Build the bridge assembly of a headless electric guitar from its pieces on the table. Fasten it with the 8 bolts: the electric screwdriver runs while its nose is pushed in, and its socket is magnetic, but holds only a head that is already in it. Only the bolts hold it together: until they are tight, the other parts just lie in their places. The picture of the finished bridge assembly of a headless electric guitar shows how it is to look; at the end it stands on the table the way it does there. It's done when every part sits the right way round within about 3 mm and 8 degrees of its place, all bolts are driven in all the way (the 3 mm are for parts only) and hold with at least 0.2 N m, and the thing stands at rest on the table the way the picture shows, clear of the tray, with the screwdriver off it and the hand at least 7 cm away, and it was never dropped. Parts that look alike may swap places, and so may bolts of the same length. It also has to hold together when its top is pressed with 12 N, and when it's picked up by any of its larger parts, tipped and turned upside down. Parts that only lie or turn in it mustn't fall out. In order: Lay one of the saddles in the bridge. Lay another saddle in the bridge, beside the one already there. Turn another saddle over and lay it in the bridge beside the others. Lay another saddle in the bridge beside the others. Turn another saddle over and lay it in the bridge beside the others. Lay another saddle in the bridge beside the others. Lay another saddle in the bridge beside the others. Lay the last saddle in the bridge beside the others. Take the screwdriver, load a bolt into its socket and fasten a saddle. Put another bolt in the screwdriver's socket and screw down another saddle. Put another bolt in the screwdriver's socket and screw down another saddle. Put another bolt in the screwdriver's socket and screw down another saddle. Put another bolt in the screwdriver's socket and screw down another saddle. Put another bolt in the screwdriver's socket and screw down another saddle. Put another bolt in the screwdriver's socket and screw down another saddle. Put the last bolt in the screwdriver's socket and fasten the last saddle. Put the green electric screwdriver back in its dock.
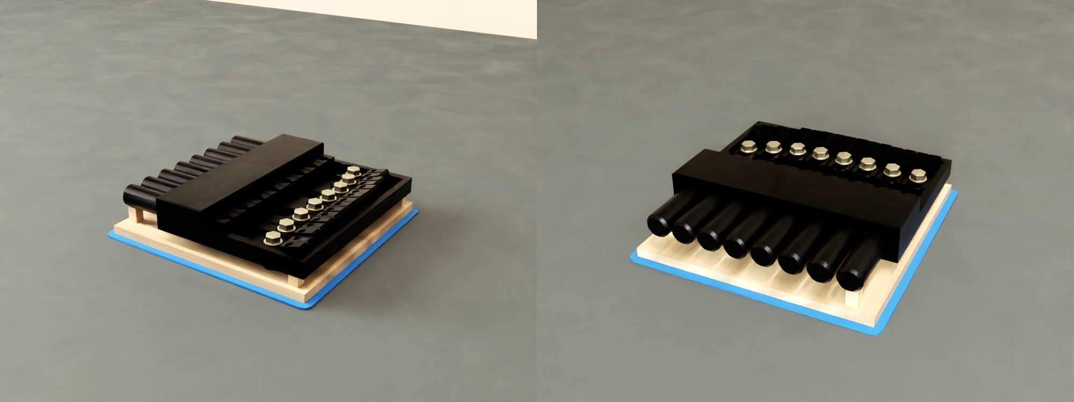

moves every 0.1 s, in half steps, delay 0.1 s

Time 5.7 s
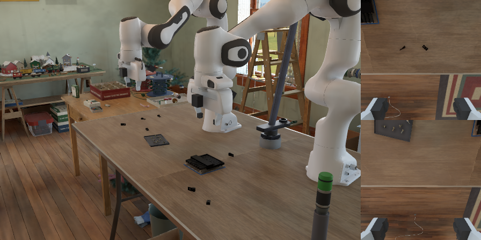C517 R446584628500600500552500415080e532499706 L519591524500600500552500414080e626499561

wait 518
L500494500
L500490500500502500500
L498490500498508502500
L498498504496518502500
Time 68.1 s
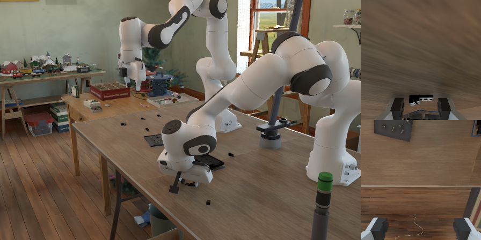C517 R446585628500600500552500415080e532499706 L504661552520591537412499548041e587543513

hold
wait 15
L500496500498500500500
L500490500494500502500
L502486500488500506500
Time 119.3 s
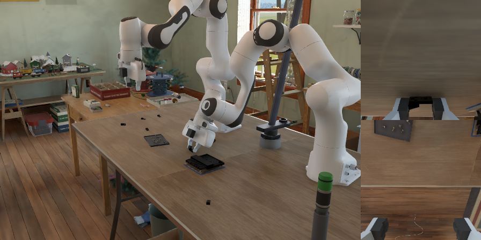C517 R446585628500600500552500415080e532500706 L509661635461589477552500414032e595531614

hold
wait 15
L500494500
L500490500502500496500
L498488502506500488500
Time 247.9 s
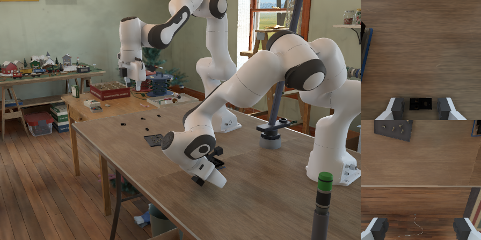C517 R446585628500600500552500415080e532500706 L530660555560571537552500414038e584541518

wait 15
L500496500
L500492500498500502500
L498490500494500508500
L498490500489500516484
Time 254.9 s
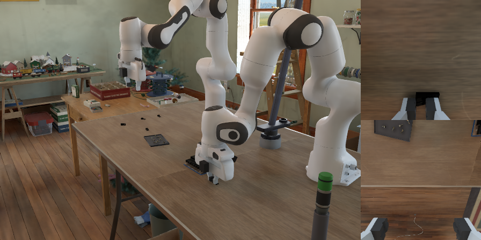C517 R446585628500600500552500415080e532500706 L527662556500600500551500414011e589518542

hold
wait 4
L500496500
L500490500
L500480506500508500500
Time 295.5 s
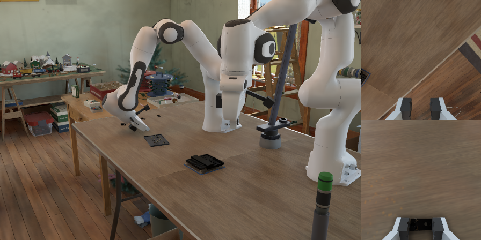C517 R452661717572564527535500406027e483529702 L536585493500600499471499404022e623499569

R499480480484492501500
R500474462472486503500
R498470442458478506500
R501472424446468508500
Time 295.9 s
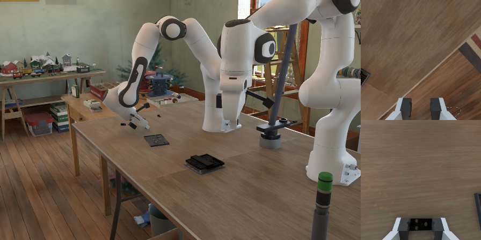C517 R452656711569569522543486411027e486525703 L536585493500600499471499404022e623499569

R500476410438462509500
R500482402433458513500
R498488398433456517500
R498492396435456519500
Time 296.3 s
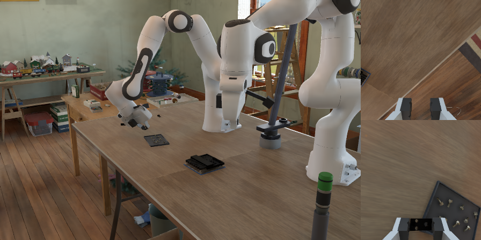C517 R452652692559581507568456441027e493517706 L536585493500600500471500404022e623499569

R500498396437454521500
R500502398439452526500
R500508398441450530500
R502512400443450534500
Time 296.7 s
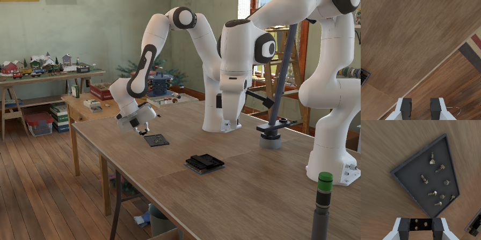C517 R451652670545588488588454492027e497514706 L536585493500600500471499404022e623499569

R502518400446450536500
R500522406450454536500
R499526418459460532500
R499526436469468527500
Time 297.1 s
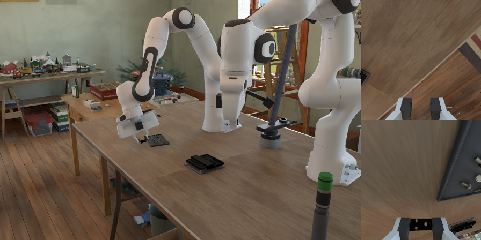C517 R451655649531590469591482538027e494516706 L536585493500600499471499404022e623499569

R498526456479478519500
R499524474488488512500
R498518490494496506500
R500510498
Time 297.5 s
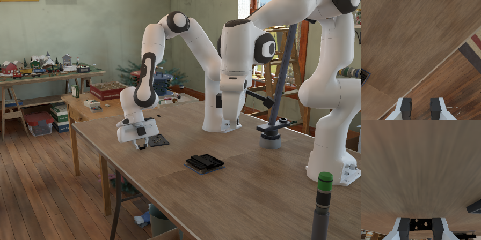C517 R451660641525589461585499552027e487522707 L536585493500600499471499404022e623499569

hold
R500502500
R500502500
R500502500500500500515
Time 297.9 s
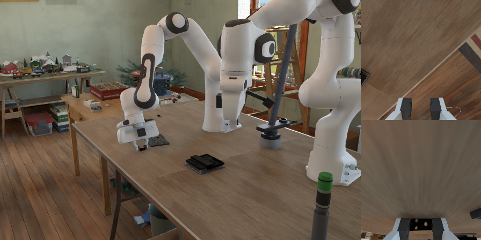C517 R451661641524589460585500552027e486524708 L536585493500600499471499404022e623499569

R500500500500500500511
hold
hold
hold
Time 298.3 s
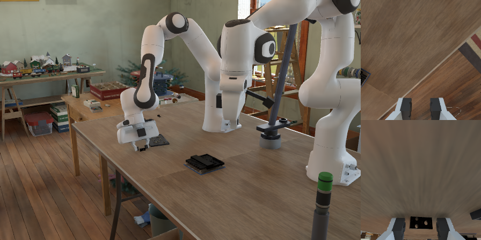C517 R451661641524589460585500552038e486524708 L536585493500600499471499404022e623499569

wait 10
R500498500
R500494500502500500500
R502490502510500504500
R502486502522502509500
R502486500533504513500
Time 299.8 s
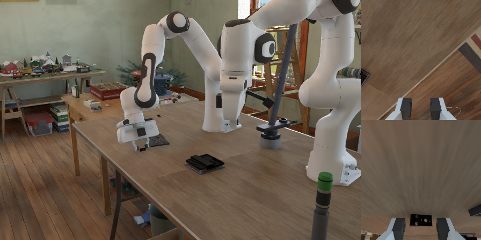C517 R451660641523590463585499552038e487522706 L536585493500600499471499404022e623499569

R500488498545506518500
R502492496553508522500
R502494496559508524500
R500496496561508528500
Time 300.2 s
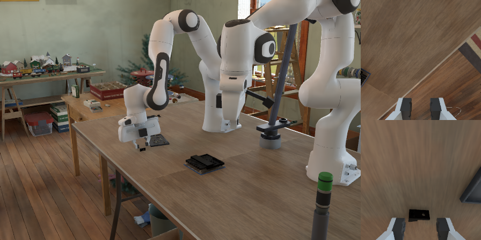C517 R452658641512599490588494547038e499517690 L536585493500600499471499404022e623499569

R500496498565508533500
R502496500571510535500
R500492498569508537500
R500492498561506534500
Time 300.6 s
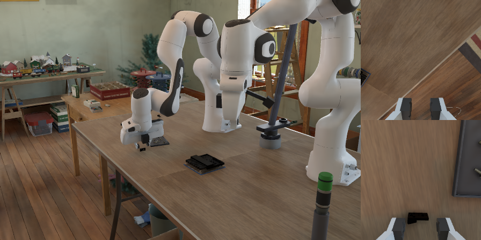C517 R452658641494594535593493537038e513520672 L536585493500600499471499404022e623499569

R500494498547504528500
R500500498533502519500
R500502498519500513500
R500502500510500506500
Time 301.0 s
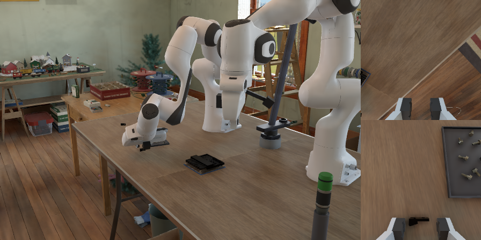C517 R452656641479574564595499532038e520527660 L536585493500600499471499404022e623499569

hold
R500500500
hold
hold
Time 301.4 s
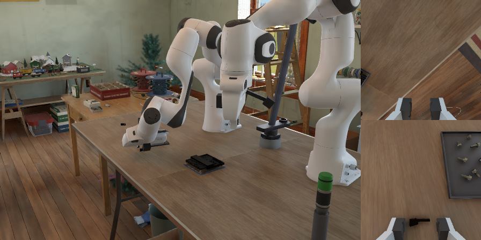C517 R452657641477571567595500532038e521529659 L536585493500600499471499404022e623499569

hold
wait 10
R498502500
R498508500
R498514500
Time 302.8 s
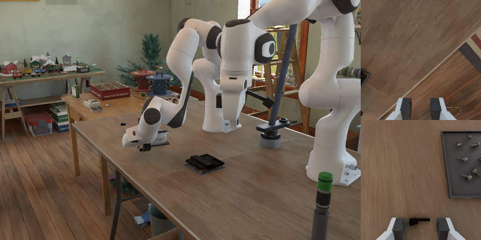C517 R452657641477571567595500532038e521529658 L536585493500600499471499404022e623499569

R498516498
R498512498
R500510498
R500508500
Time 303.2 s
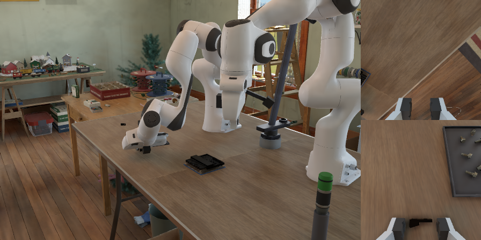C517 R452660641477570567595500532038e520531657 L536585493500600499471499404022e623499569

hold
hold
R500500500500500500482
hold
hold
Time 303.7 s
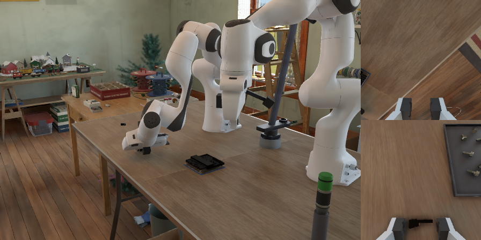C517 R452661641477570567595500532038e520532657 L536585493500600499471499404022e623499569

hold
hold
hold
hold
R500500500500500500490
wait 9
Re467492521
hold
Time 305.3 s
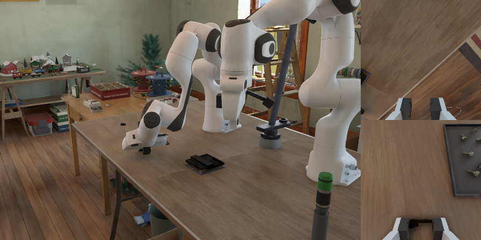C517 R452661641477570567595500532027e520532657 L536585493500600499471499404022e623499569

hold
hold
L500500500
R500500500
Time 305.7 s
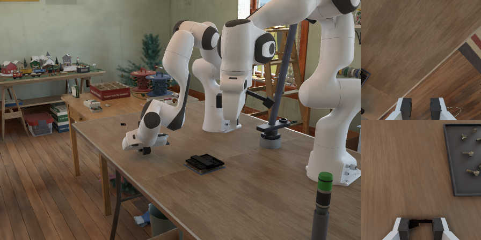C517 R452661640477570567595500532027e516531659 L536585493500600499471499404022e623499569

hold
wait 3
R500496500
R502492500498498498500
R500488500492496492500
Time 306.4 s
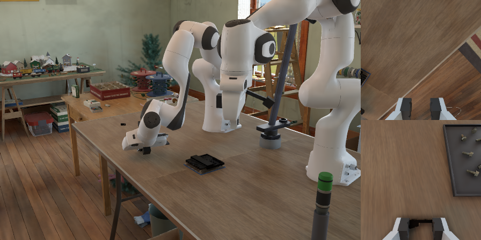C517 R452660641477571567595500532027e516531659 L536585493500600499471499404022e623499569

R500486500487494481500
R498488504477488471500
R496492504465484463500
R496498506456480456500
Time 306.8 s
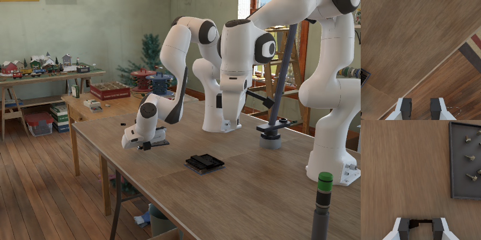C517 R452658641484581556591490540027e514526665 L536585493500600499471499404022e623499569

R498500504450474452500
R496500504446472452500
R494500502442472454500
R496502504442472458500
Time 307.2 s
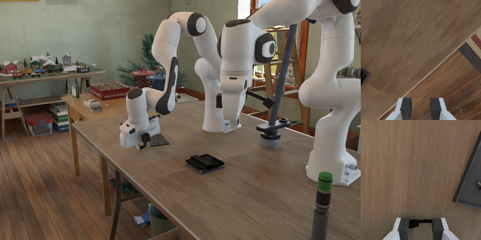C517 R451658641507597524575479562027e505520679 L536585493500600499471499404022e623499569

R496502504439472464500
R496504504445476470500
R496508502453482476500
R498510500467488483500
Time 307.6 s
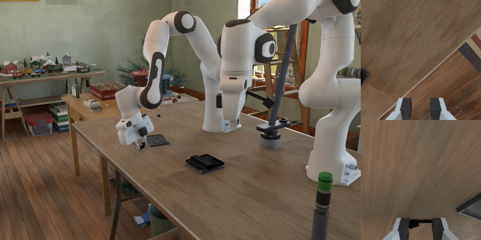C517 R451659642529595489557492582027e494520695 L536585493500600499471499404022e623499569

R498512500478492489500
R498510500488496496500
R500508502
R500504502
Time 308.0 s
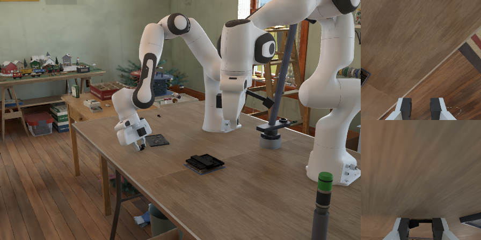C517 R450661642536591478552500585027e487523702 L536585493500600499471499404022e623499569

R500504500
hold
R500500500500500500514
R500500500500500500511
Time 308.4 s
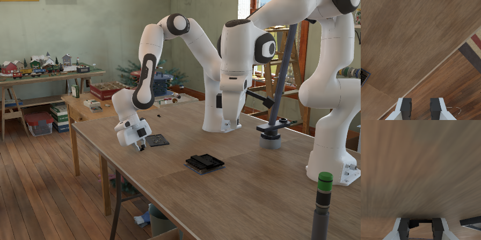C517 R450661642536591478552500585027e487524702 L536585493500600499471499404022e623499569

R500500500
hold
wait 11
R500496500
R500492500502500502500
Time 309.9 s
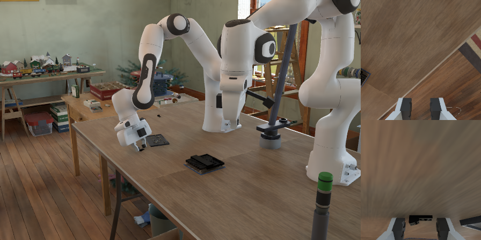C517 R450661642536591478552500585038e487524702 L536585493500600499471499404022e623499569

R500488498506500510500
R502488496511500518500
R502488494517500527500
R500490492521500533484
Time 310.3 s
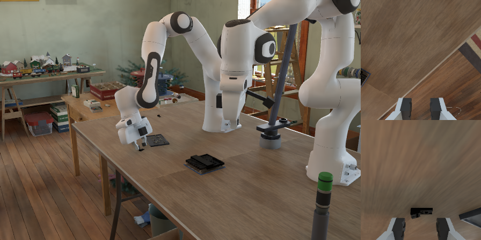C517 R450659642527595483552500585038e490521700 L536585493500600499471499404022e623499569

R500492490523498535500
R500496492521498533500
R500500494515500525500
R500502496509500516500
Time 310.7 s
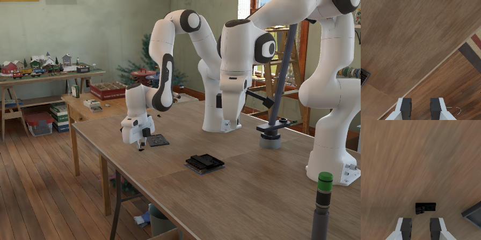C517 R450658640505600497552500586022e499518690 L536585493500600499471499404022e623499569

hold
hold
hold
hold
hold
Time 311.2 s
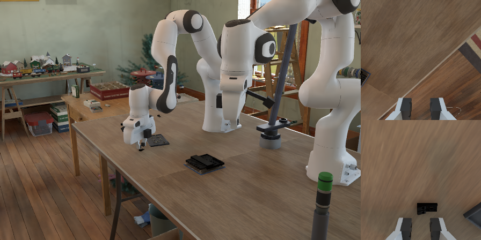C517 R450658640500600500552500586022e502517687 L536585493500600499471499404022e623499569

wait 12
R500502502
R500508502
R500514502
R500516500500498500500
R500512500
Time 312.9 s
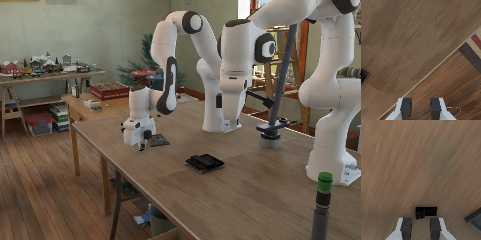C517 R450660640500600500552500586022e501518686 L536585493500600499471499404022e623499569

R500510500
hold
hold
R498500500
